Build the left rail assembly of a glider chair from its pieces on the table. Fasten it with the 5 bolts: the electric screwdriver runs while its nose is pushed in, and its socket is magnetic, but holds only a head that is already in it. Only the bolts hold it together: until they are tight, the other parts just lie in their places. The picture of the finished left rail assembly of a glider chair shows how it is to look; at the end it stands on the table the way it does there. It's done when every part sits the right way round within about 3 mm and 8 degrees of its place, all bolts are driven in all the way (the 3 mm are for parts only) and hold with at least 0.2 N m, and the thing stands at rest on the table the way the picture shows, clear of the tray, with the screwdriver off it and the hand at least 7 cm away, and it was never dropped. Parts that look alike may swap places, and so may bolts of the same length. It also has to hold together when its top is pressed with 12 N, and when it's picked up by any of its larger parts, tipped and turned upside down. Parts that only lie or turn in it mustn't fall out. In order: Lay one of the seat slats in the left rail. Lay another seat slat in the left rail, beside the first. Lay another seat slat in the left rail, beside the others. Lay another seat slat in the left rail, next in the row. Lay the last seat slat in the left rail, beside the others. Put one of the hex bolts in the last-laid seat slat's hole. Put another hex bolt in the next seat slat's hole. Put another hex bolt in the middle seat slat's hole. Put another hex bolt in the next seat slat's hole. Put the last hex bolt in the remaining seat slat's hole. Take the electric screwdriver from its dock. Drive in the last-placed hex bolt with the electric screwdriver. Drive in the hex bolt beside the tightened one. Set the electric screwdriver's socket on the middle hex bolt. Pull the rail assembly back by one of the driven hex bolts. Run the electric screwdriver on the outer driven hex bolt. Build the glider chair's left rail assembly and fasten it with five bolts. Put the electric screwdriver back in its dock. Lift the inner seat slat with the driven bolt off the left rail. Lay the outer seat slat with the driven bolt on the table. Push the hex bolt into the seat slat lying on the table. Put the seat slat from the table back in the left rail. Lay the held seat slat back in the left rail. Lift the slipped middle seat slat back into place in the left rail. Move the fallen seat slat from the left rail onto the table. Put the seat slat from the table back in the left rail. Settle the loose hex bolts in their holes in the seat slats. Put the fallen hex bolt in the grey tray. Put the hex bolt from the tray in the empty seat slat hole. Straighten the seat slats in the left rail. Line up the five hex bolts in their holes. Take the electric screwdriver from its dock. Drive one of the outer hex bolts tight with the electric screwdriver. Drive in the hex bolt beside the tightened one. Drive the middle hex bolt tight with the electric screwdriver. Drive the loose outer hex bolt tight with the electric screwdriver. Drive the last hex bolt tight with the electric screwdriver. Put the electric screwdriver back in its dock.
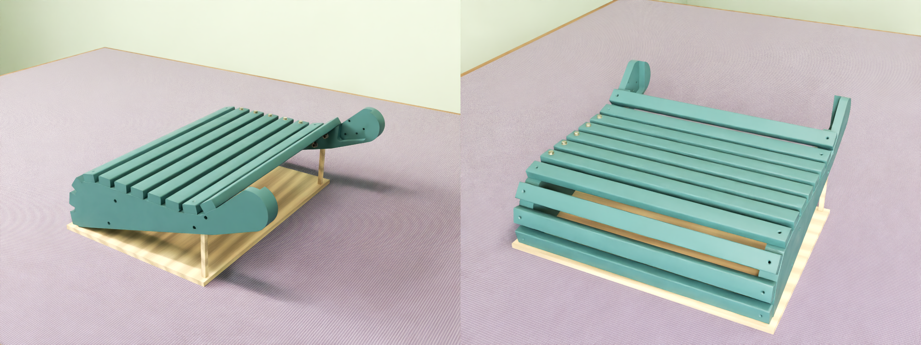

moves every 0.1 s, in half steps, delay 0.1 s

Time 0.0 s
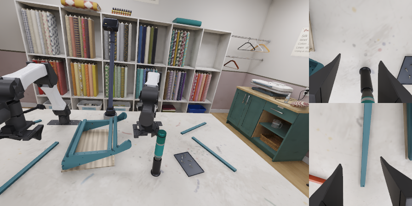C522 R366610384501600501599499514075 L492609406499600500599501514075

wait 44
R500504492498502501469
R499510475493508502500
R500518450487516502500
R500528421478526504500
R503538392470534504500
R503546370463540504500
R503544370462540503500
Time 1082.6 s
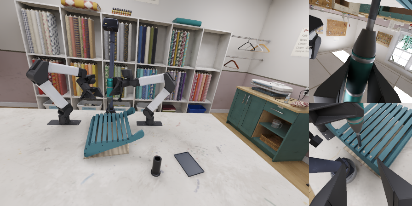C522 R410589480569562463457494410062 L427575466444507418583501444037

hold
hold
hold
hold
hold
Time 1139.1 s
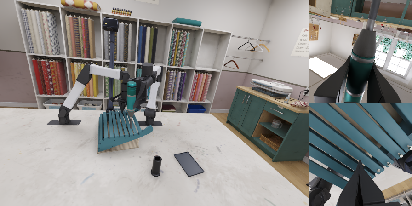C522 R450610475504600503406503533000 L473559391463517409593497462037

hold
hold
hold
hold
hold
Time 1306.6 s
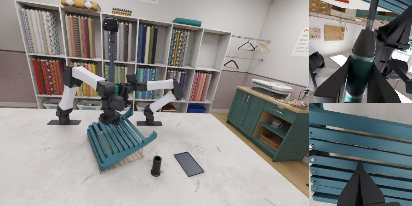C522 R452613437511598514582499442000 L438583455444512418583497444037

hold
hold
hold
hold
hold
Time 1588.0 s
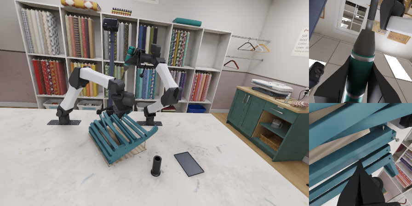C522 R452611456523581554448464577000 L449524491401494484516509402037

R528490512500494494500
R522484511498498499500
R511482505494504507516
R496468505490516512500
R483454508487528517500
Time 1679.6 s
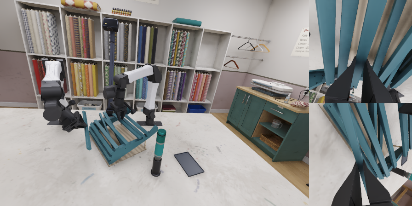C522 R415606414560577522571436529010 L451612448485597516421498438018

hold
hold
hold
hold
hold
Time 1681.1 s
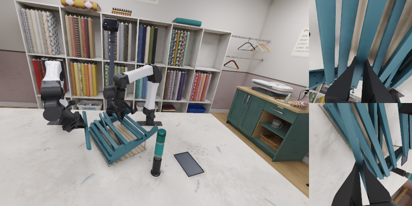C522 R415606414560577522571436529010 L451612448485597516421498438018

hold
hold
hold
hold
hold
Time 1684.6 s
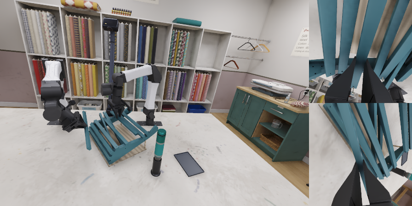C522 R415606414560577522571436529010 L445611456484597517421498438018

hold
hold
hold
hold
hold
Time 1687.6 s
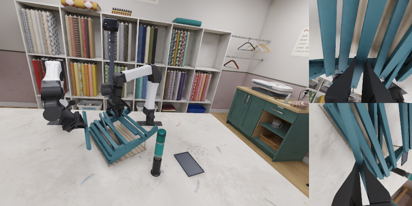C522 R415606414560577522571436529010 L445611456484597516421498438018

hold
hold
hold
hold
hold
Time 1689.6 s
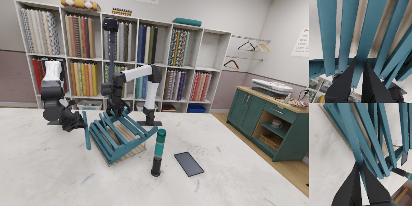C522 R415606414560577522571436529010 L445611456484597516421498438018

hold
hold
hold
hold
hold
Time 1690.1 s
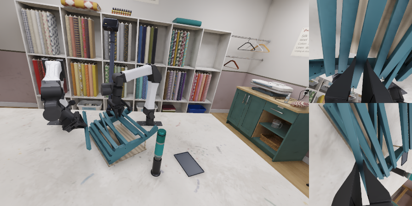C522 R415606414560577522571436529010 L445611456484597516421498438018

hold
hold
hold
hold
hold
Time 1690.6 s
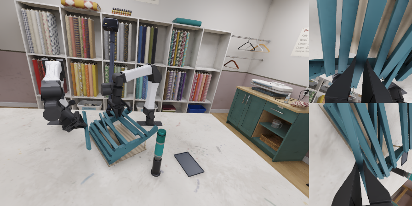C522 R415606414560577522571436529010 L445611456484597516421498438018

L487486494494500505500
L484470497492500512500
L490450497487500521500
L504430493481498528500
L526414489473496534500
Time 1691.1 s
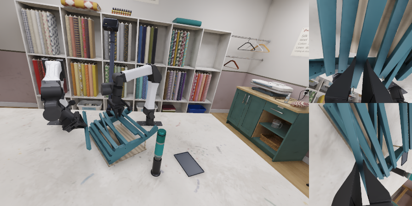C522 R415606414560577522571436529010 L445610456483597516421496439018

L553408484470492531500
L582422476469486522500
L612444466472478509500
L634468462477470493500
L645484459482464484500
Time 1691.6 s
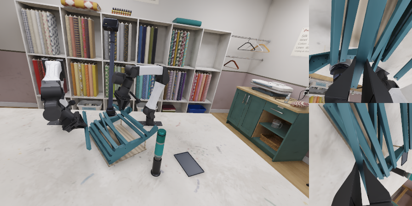C522 R415606414560577522571436529010 L453596452464593498429472435018

L649492462485460479500
L651496469488456478500
L648492473490452478500
L640484477491448483500
L623482480491450487500
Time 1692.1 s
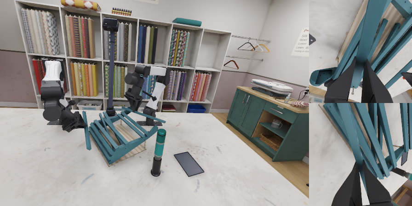C522 R415606414560577522571436529010 L475593445473595482447470421018

L600484486495454490500
L578486490497460495500
L561488491499466498500
L556486485498464501500
L562482474494456505500
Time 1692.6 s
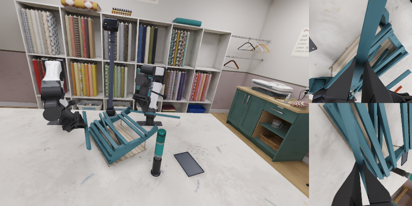C522 R415606414560577522571436529010 L491592443483595476468471410018

L572478469490450505500
L579478465490444507500
L587482467488442507500
L591488468486444506500
L596492470482446503500
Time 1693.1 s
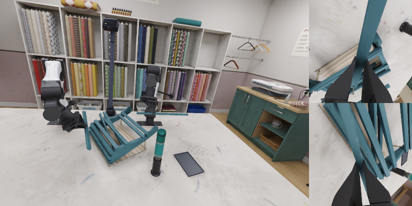C522 R415606414560577522571436529010 L504591440489595471496470405018

L604494472480446503500
L612496475477446500500
L619494479474446496500
L625494487473448492500
L630494497472450490500
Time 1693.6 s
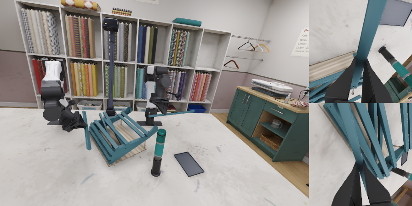C522 R415606414560577522571436529010 L522590439500592461528462412018

L636494505471452485500
L638498512472452481500
L641506518477454481500
L641516525480458482500
L638528528487460486500
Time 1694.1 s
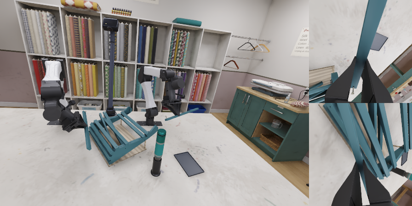C522 R415606414560577522571436529010 L543591443519587454551451429018

L631546530496464493500
L617570528505472504500
L595594526511478512500
L571614521517486522500
L545630515522492531500
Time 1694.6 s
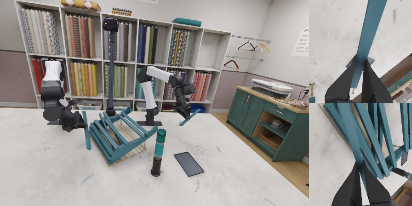C522 R415606414560577522571436529010 L562601450528588461566453442018

L524632505524498538500
L504626495525502541500
L490612491525504541500
L484592491523504536500
L486574492519502528500
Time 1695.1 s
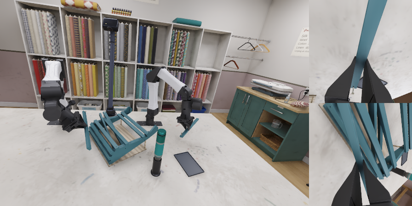C522 R415606414560577522571436529010 L565623451507597476576479438018

L487558494514502523500
L491544495511500518500
L492534498508500515500
L495526496505498512500
L495518494503500509500
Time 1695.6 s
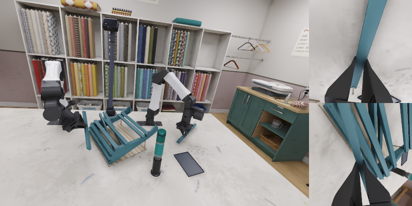C522 R415606414560577522571436529010 L562633452493599485577495436018

L497512495
L500508494501500504500
hold
hold
hold
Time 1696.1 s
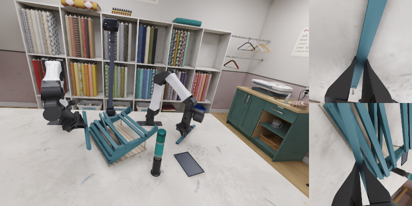C522 R415606414560577522571436529010 L561636452490599486577499436018

hold
hold
hold
hold
hold
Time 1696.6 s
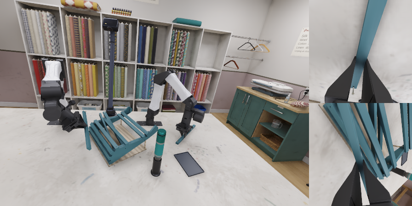C522 R415606414560577522571436529010 L561636452490599486577499436018

hold
hold
hold
hold
hold
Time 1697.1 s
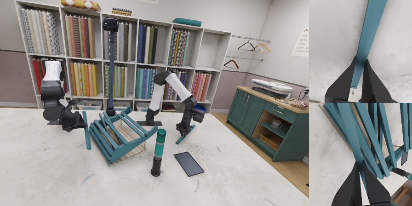C522 R415606414560577522571436529010 L561636452490599486577499436018

hold
L502502492499500502516
L502500492
L500500492
L500498492
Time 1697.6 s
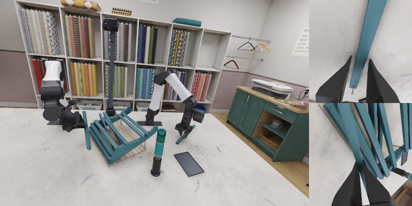C522 R415606414560577522571436529010 L561636452490599486577499436034

hold
L502490492498498499500
L505480491497498497500
L505466489495498496500
L505450489
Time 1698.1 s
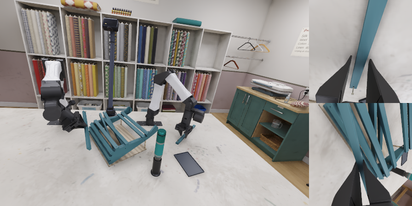C522 R415606414560577522571436529010 L561636452490599487577499436034

L505434489
L503420490
L500420492
L495432496
L492448498
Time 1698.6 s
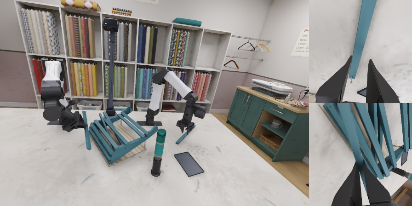C522 R415606414560577522571436529010 L562627451492599485577496436034

hold
hold
L495480496498500499500
L497482495
hold
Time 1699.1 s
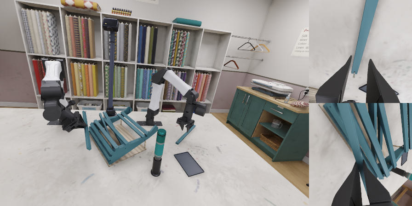C522 R415606414560577522571436529010 L561624452490599486577498436034

hold
hold
hold
hold
hold
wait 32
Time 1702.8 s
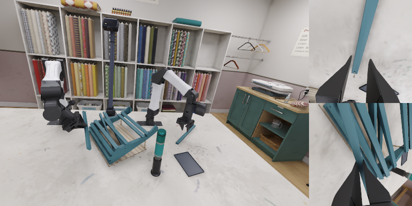C522 R415606414560577522571436529010 L561624452490599486577498436034

hold
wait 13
L502484492497500497482
L504488487498498493500
L506490481500498492500
L499496466505498491500
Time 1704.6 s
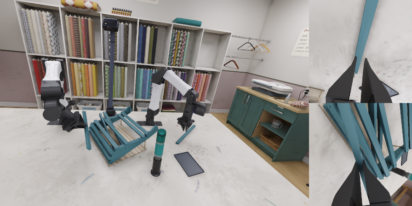C522 R415606414560577522571436529010 L561624452491599486577498436016

L493500454508498488500
L486502442511498484500
L479502436509496482500
L476502434509494482500
L473500436508492479500
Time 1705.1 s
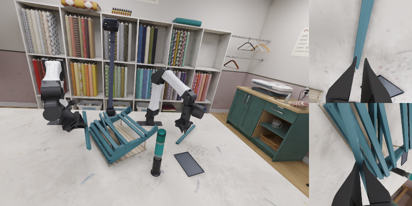C522 R415606414560577522571436529010 L557625445494599490575498434016

L469498435506490479500
L467500436504490478500
L467504442506488481500
L471510450505488483500
L481514465508488488500
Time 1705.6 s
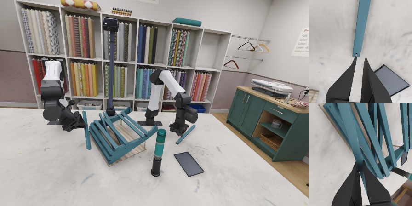C522 R415606414560577522571436529010 L549625435503600494574494433016

L492516477507490492500
L501512484
hold
hold
hold
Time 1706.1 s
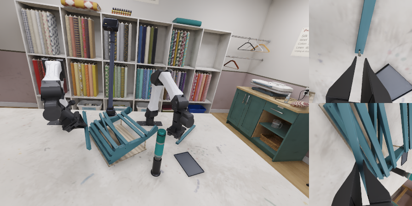C522 R415606414560577522571436529010 L546627432505600498576495436016

L508498488499498496500
hold
hold
hold
hold
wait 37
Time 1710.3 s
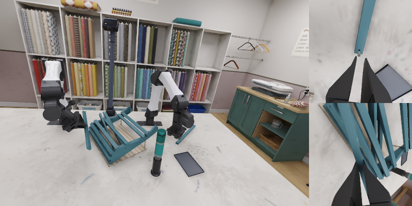C522 R415606414560577522571436529010 L547627432506600498577494436016

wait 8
L505500491499502498500
L500500494498508501500
L498502493497512503500
L498502493497516503500
hold
L498502493
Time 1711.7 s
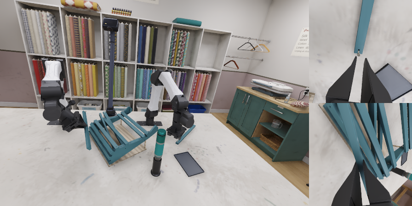C522 R415606414560577522571436529010 L547627432505600498575495434016

hold
hold
hold
L497502497499504502500
hold
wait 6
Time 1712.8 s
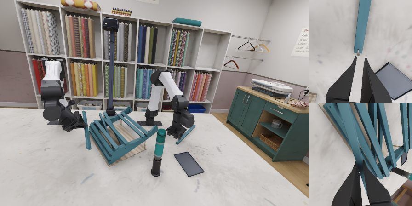C522 R415606414560577522571436529010 L547627432505600498573495432016

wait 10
L499502498
L498508499501502502500
L499516502505500504500
L497524503509500505500
L496528505511500505500
L496532505511500505500
L496528505511500505500
L497520503
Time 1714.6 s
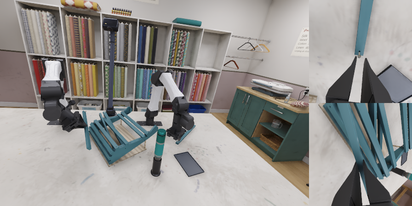C522 R415606414560577522571436529010 L546630432503600501573498431016

hold
hold
hold
L499506498502500501484
hold
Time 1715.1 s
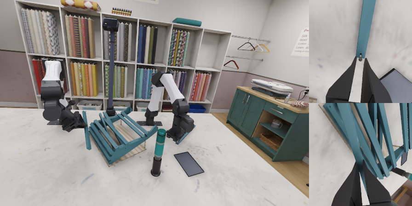C522 R415606414560577522571436529010 L546632433502600503573501431016

hold
hold
hold
hold
hold
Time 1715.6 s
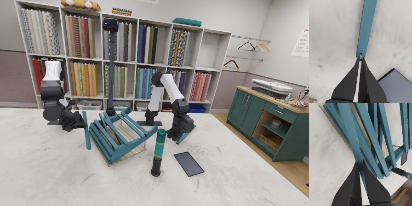C522 R415606414560577522571436529010 L546632433502600504573501431006

hold
hold
hold
hold
hold
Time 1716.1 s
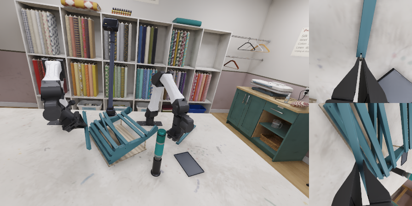C522 R415606414560577522571436529010 L546631433503600504573501431006

hold
hold
hold
hold
hold
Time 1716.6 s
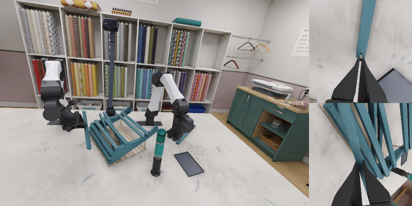C522 R415606414560577522571436529010 L546631433503600504573501431006

hold
hold
hold
hold
L496508499
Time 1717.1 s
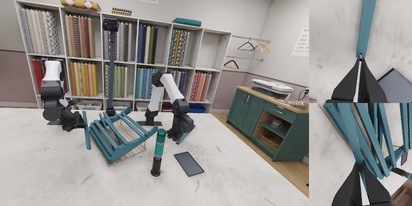C522 R415606414560577522571436529010 L546631433503600504573501431006

hold
hold
hold
hold
L499500498499500502500
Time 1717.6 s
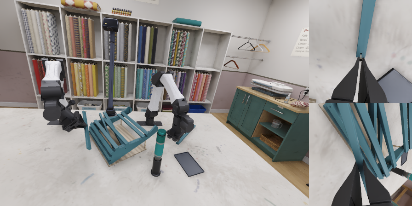C522 R415606414560577522571436529010 L546631433503600504573500431006

L499490496496500499500
L501484496495500496500
L502480494493500496500
L502478494
L504476493491500495500
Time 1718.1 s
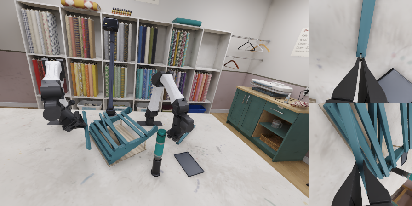C522 R415606414560577522571436529010 L546631433503600504573500431006

hold
L504478495
L504480495493500496500
hold
L501484496
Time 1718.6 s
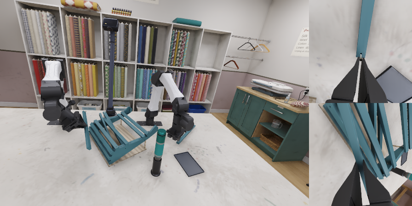C522 R415606414560577522571436529010 L547630432504600502573498431006

hold
hold
hold
hold
hold
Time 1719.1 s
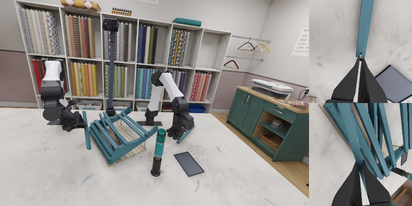C522 R415606414560577522571436529010 L547629432505600501573497431006

hold
hold
hold
hold
hold
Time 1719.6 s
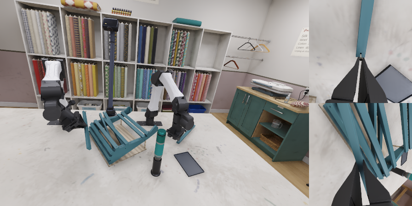C522 R415606414560577522571436529010 L547629432505600501573497432006

hold
hold
hold
hold
hold
